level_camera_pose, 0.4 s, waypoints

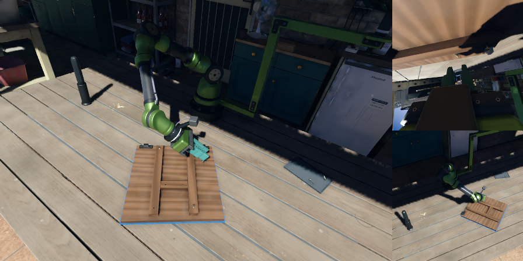R 68 533 544, 76 65 3, -4 0 100, 20. Camera 593, 5 62 78, 100 -8 0
R517633386576565503496500600020

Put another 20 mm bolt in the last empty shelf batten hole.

R517635386582557503496500600020
